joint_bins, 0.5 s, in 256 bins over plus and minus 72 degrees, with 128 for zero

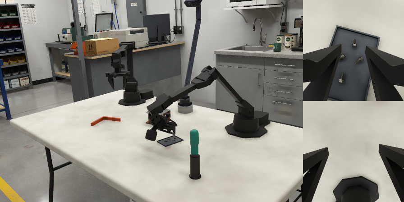R joints 36 -10 108 0 81 -1, 308 -291 187, 1 1 -100, 60 -80 0, 62. L joints 24 42 70 17 104 25, 410 252 46, -63 -2 -78, -4 100 0, 30. Camera 1430 1217 632, -65 -70 -28, -72 69 -6

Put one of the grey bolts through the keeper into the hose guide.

128 128 128 128 128 128 241 128 128 131 128 125 128 58
